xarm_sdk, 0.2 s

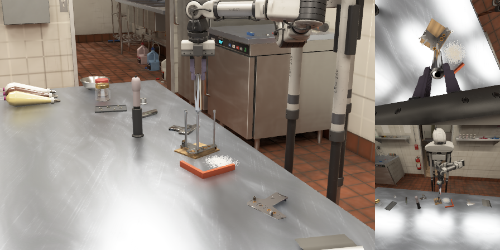R 640 67 285, -1 -1 -100, -93 37 0, 24. Base. Camera 1271 1648 648, -33 -89 -30, -94 35 -1
arm.set_servo_cartesian([639.8, 67.4, 285.2, 179.8, -0.7, -111.8])
arm.set_gripper_position(184)
base.move(0.0, 0.0, 0.0)

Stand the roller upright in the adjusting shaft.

arm.set_servo_cartesian([639.4, 66.4, 281.2, 179.8, -0.7, -111.8])
arm.set_gripper_position(108)
base.move(0.0, 0.2, 0.0)
